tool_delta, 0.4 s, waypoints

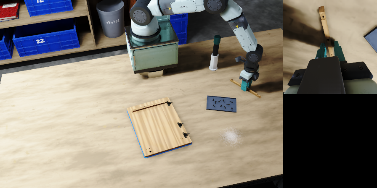R 483 1155 1158, 0 100 0, -75 0 -66, 26. Camera 1173, -5 71 70, 100 6 0

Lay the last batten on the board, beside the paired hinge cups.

R500500502500500500474
